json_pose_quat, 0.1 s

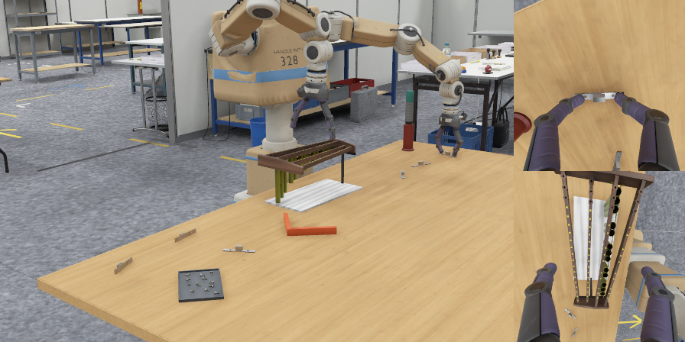R 303 -209 216, -10 0 -100, -100 -1 10, 126, tips 0 -74 146, 0 74 147. L 420 498 18, 0 0 -100, 96 -27 0, 45, tips 0 31 146, 0 -31 146. Base. Camera 1466 -1803 640, -63 73 -27, 76 65 -3
{"right": {"position": [0.303, -0.209, 0.216], "rotation": [0.036, 0.708, -0.704, -0.033], "gripper": 0.126, "thumb": [0.000, -0.074, 0.146], "index": [0.000, 0.074, 0.147]}, "left": {"position": [0.420, 0.498, 0.018], "rotation": [0.001, -0.797, -0.604, 0.001], "gripper": 0.045, "thumb": [0.000, 0.031, 0.146], "index": [0.000, -0.031, 0.146]}, "base": [0.000, 0.000, 0.000]}

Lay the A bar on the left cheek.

{"right": {"position": [0.303, -0.210, 0.216], "thumb": [0.000, -0.074, 0.147]}, "left": {"position": [0.420, 0.498, 0.017], "rotation": [0.001, -0.797, -0.604, 0.000], "gripper": 0.047, "thumb": [0.000, 0.032, 0.146], "index": [0.000, -0.032, 0.147]}}
